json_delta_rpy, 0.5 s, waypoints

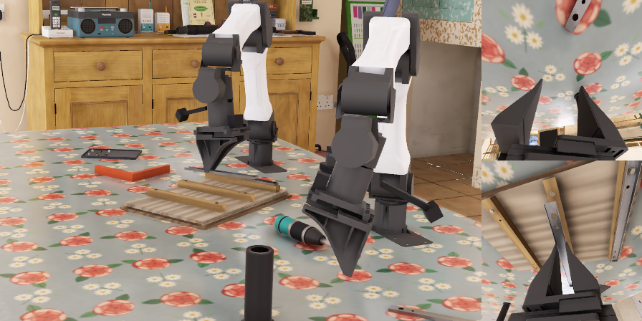R 316 -23 75, -3 14 -99, -88 -47 -4, 14. L 334 595 67, 32 -6 -95, 54 83 13, 62. Camera 938 1542 473, -40 -89 -22, -92 40 2

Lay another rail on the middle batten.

{"right": {"position": {"x": 2.7, "y": -18.7, "z": -18.0}, "rotation": {"roll": -3.9, "pitch": 0.7, "yaw": 1.5}, "grip": 0.05}, "left": {"position": {"x": -61.1, "y": 40.0, "z": -22.0}, "rotation": {"roll": -1.7, "pitch": 8.6, "yaw": -0.1}, "grip": 0.87}}
